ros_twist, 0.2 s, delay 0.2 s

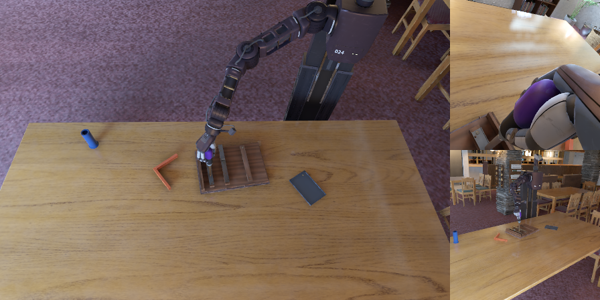R 613 -479 192, 15 18 -97, 78 -62 0, 23, tips 12 21 104, 19 56 105, 5 57 104, -9 36 47, -18 35 42. Base. Camera 1162 -314 1180, -52 -9 -85, -21 98 2

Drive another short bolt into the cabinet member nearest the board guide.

twist: {linear: {x: 0.000, y: -0.002, z: -0.011}, angular: {x: 0.00, y: 0.00, z: 0.00}}
gripper: {position: 0.008}
thumb: {thumb_x: 0.000, thumb_y: 0.000, thumb_z: 0.000}
index: {index_x: 0.000, index_y: 0.000, index_z: 0.000}
middle: {middle_x: 0.000, middle_y: 0.000, middle_z: 0.000}
ring: {ring_x: 0.000, ring_y: 0.000, ring_z: 0.000}
little: {little_x: 0.000, little_y: 0.000, little_z: 0.000}
cmd_vel: {linear: {x: 0.000, y: 0.000}, angular: {z: 0.00}}
